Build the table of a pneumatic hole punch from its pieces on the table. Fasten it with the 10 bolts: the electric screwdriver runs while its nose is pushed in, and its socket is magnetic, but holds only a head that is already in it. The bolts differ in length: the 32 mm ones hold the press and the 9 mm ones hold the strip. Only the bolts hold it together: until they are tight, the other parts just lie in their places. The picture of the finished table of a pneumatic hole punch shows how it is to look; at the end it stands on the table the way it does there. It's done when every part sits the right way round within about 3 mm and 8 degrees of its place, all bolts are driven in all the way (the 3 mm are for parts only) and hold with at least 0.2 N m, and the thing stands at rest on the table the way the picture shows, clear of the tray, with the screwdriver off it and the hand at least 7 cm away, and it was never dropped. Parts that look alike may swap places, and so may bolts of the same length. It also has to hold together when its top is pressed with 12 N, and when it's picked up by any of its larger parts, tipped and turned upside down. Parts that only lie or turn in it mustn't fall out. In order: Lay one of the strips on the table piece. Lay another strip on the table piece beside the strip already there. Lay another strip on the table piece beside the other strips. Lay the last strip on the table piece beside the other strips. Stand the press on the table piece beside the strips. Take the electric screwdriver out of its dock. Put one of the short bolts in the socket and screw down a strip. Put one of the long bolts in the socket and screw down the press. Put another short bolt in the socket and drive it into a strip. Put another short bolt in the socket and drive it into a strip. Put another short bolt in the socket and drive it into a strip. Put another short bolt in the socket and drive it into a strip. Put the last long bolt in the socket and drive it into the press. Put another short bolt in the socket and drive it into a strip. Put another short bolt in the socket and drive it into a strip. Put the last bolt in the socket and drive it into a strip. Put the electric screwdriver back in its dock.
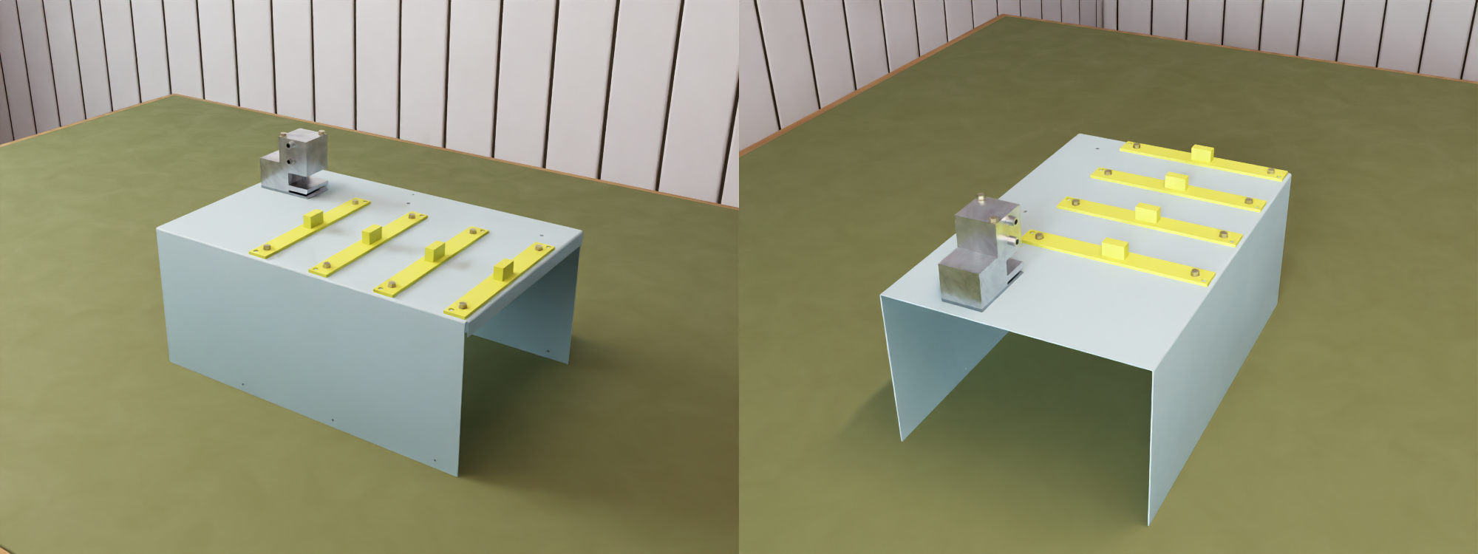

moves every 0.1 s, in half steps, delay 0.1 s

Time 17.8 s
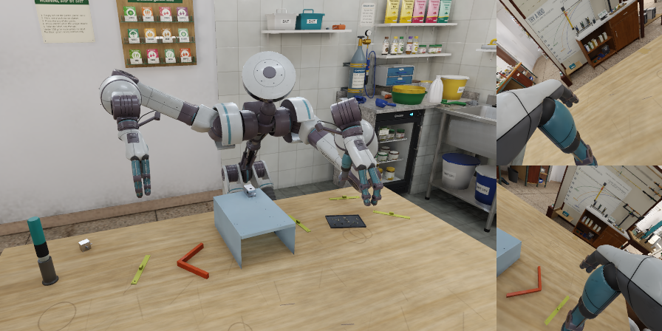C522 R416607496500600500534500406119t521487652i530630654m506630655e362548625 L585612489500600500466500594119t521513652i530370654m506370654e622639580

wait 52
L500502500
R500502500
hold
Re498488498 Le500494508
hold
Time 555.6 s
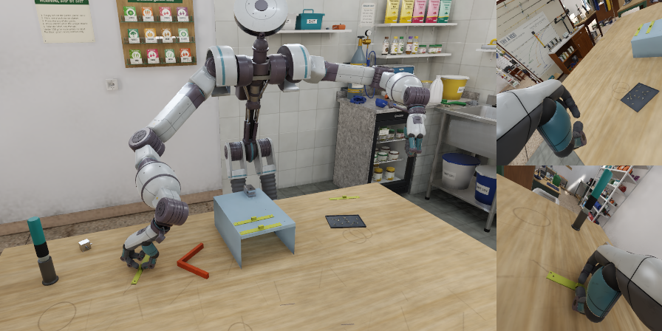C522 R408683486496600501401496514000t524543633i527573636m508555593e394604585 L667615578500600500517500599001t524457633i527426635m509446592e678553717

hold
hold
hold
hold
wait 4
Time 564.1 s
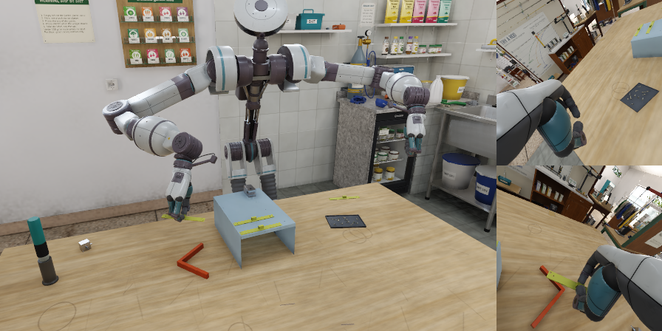C522 R444642501497600499477499403000t524546633i527569635m508556579e363577602 L667615579500600500517500599001t524457633i527426635m509446592e678553717

R541470515502456496500i502492495
R541470515502456498500
R543474515502456498500
R545480517502456498500
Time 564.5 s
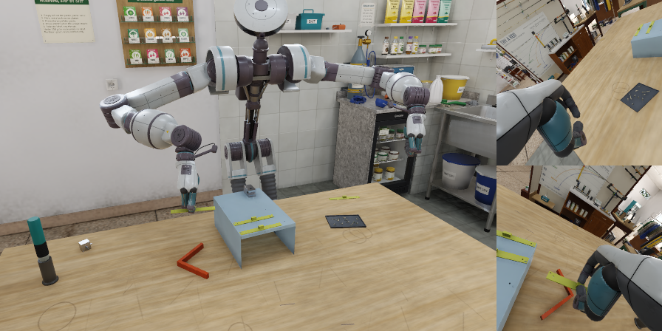C522 R453636504498600499508499400000t524546633i528569635m508556579e361571602 L667615579500600500517500599001t524457633i527426635m509446592e678553717

R547486517502456496500
R551492519502456496500
R551496519502456498500
R551500519500458498500
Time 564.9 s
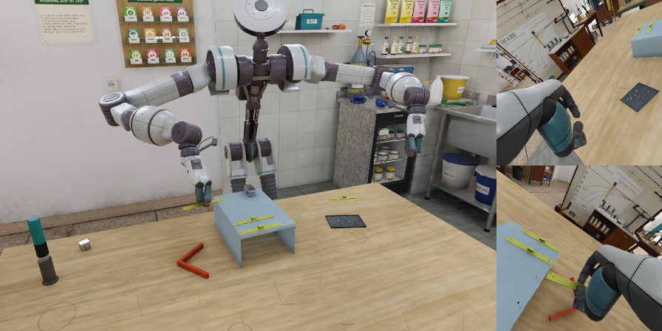C522 R462633508499600500538500407000t524546633i528569635m508556579e361570602 L667615579500600500517500599001t524457633i527426635m509446592e678553717

R551500519500458498500
R553500519502462496500t501507497e515512483
R553500519502470496500
R551500517500482498500
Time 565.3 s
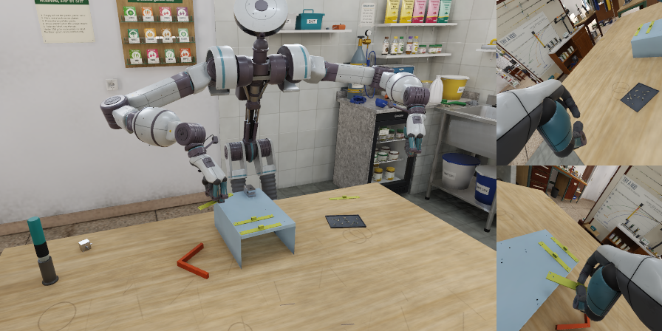C522 R473633512499600500563500422000t524546633i528569635m508556579e363572599 L667615579500600500517500599001t524457633i527426635m509446592e678553717

R549502519498496498500
R551500519498514496500
R551500521496528496500
R551504521494536496500
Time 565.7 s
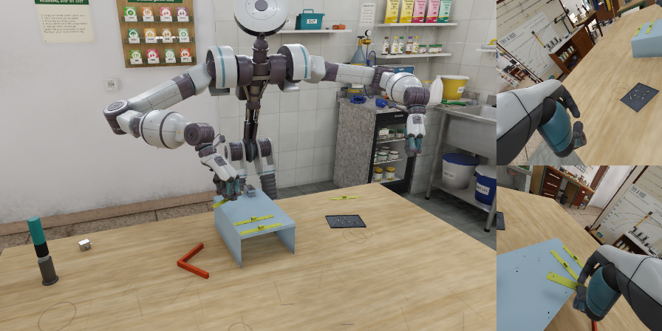C522 R483633516501600499566499425000t524546633i528569635m508556579e367578596 L667615578500600500517500599001t524457633i527426635m509446592e678553717

R549508519494540496500i501493496
R545514519494540496500t502507497
R539520516494536496500
R531528514494530498500
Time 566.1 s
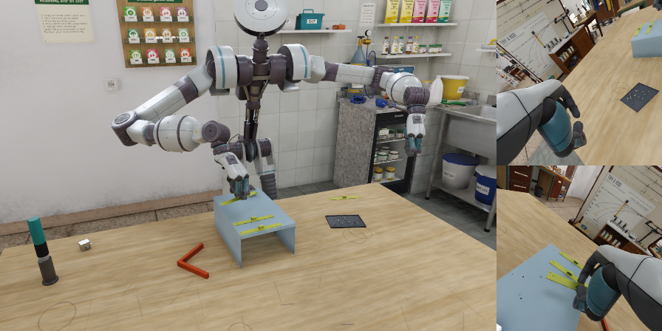C522 R493635520504600495544494410000t524546633i528569635m508556579e375591595 L667615579500600500517500599001t524457633i527426635m509446592e678553717

R521530509496522500500
R512532507498514500500
R504528502
R502522500
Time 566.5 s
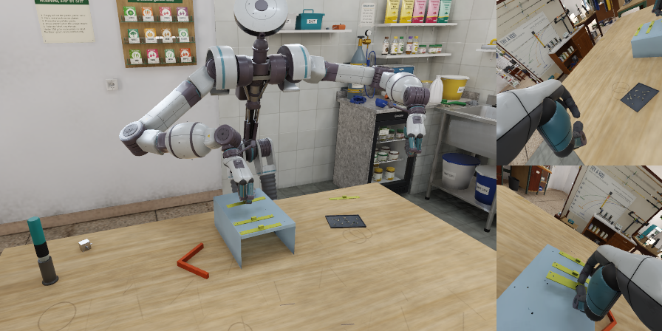C522 R498640522504600492529491405000t524546633i528569635m508556579e381601596 L667615579500600500517500599001t524457633i527426635m509446592e678553717

R502514500
hold
R500504500
hold
